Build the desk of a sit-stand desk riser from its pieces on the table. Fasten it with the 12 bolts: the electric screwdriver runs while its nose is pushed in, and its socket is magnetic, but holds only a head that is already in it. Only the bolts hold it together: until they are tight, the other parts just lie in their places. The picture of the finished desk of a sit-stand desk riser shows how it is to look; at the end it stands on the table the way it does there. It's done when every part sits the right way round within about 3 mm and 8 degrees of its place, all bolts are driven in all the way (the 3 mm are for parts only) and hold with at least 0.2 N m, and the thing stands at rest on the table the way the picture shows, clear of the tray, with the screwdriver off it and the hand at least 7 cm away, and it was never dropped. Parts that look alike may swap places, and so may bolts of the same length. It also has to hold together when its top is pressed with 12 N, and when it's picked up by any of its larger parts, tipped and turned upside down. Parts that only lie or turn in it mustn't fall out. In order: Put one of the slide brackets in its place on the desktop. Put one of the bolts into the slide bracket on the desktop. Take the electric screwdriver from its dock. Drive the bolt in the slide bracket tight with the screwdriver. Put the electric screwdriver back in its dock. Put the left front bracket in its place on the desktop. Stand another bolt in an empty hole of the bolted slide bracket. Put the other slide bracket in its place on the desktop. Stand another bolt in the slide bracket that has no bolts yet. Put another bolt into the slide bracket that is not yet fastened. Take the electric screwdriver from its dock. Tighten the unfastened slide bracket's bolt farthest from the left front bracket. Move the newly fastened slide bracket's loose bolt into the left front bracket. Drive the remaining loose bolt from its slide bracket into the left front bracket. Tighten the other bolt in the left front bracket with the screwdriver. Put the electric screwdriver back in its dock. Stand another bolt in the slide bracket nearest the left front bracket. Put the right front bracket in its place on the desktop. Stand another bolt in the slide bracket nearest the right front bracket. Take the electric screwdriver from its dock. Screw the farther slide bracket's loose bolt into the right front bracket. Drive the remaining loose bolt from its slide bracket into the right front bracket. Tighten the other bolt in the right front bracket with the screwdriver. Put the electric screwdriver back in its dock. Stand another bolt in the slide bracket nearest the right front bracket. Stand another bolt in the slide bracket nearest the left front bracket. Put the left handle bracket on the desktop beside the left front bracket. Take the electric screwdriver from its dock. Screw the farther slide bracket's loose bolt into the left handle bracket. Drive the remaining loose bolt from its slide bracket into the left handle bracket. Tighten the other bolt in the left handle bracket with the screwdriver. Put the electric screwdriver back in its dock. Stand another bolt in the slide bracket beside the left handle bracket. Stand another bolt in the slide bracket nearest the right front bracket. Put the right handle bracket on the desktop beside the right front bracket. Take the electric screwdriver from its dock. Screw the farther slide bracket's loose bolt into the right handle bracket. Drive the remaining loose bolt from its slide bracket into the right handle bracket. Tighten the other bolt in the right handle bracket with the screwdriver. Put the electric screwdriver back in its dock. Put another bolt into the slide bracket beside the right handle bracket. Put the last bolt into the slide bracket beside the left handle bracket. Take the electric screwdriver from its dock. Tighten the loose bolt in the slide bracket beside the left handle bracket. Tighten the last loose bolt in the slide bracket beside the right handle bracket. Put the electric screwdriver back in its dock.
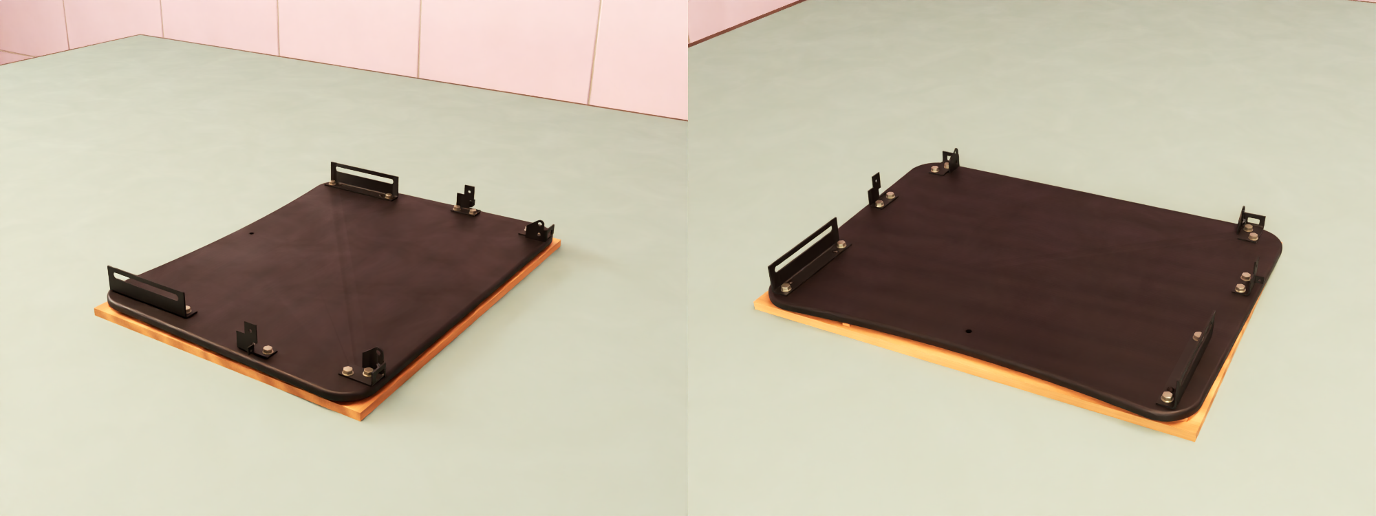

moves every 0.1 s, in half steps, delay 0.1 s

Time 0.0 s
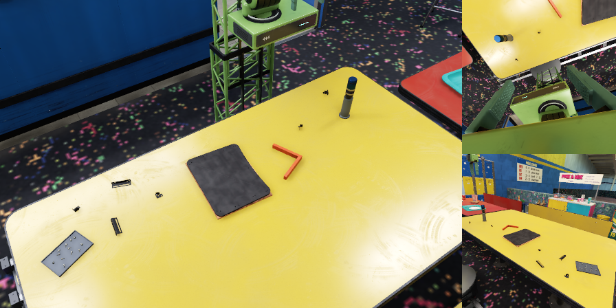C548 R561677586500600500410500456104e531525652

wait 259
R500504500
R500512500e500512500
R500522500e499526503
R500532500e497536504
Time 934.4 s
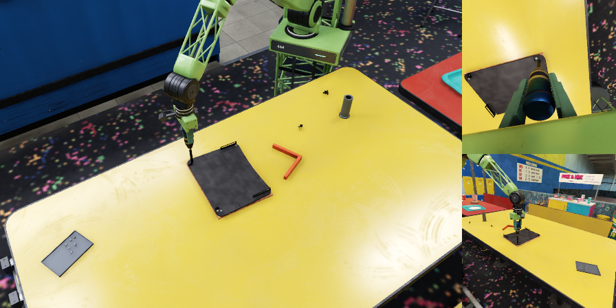C548 R451772512499600499454501589036e503639588

hold
hold
R500508500
hold
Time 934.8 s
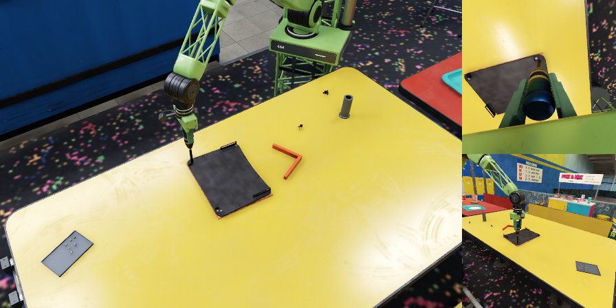C548 R451772512499600499454501589036e503639588

hold
hold
hold
R500508500
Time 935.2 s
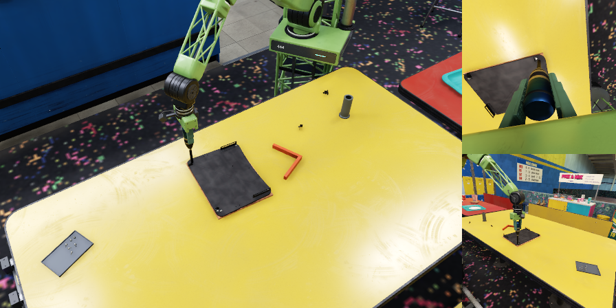C548 R451772512499600499453501588036e503639588

hold
hold
hold
hold
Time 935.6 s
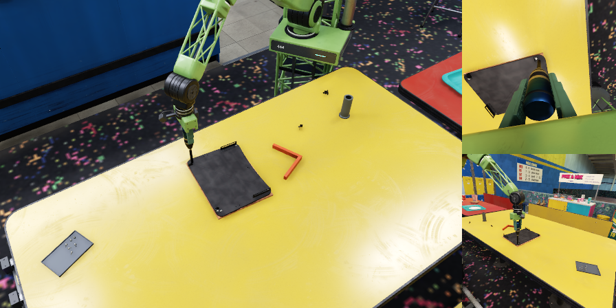C548 R451772512499600499454501589036e503639588

R501504502
R501500502
R500500500
R498502501
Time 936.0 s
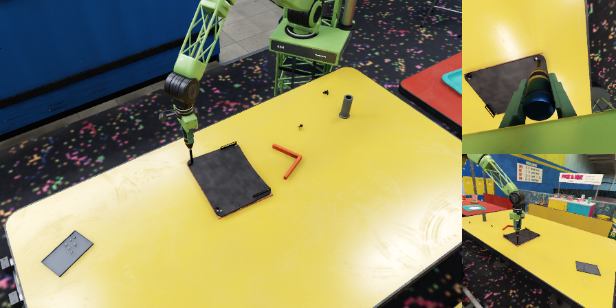C548 R451771512499600498454501589036e503639589

R500502500
hold
hold
hold
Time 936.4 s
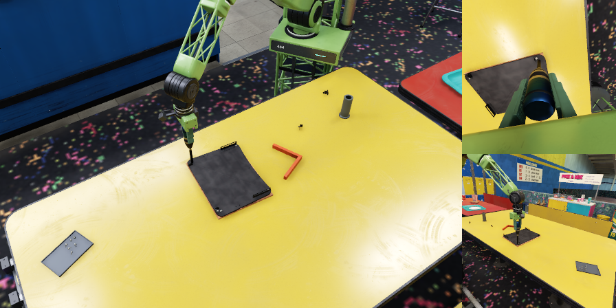C548 R451771512499600499454501589036e503639589

hold
hold
hold
hold
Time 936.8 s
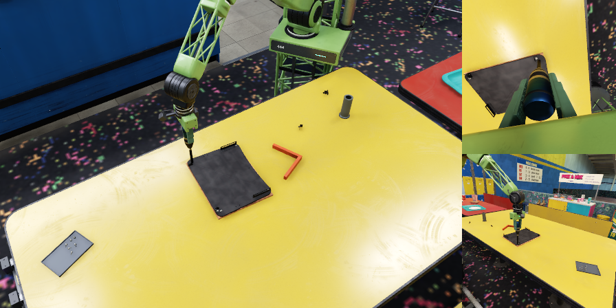C548 R451771512499600499454501589036e503639589

hold
hold
hold
hold
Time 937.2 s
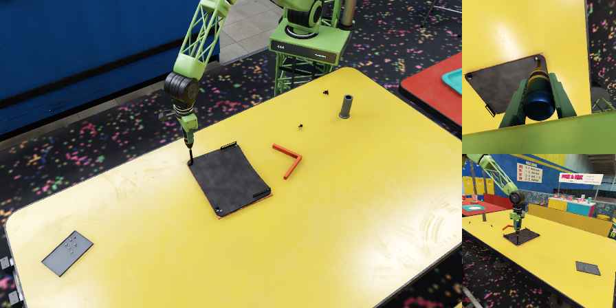C548 R451771512499600499454501589036e503639589

hold
hold
hold
hold
